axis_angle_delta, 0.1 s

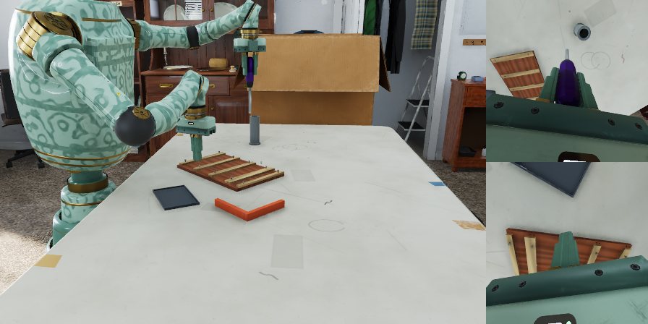R 379 -35 87, 1 3 -100, -95 32 0, 0. L 489 379 294, 0 0 -100, 90 44 0, 27. Base. Camera 684 -1241 458, -13 94 -30, 99 13 -1

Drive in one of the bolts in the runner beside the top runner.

right position: 0.1 -0.1 0.0; rotation: -0.35 0.06 0.93 9.1
left position: -0.4 -2.4 -0.1; rotation: -0.85 0.44 -0.29 0.2; gripper: 0.0
base: 0.0 0.0 0.0
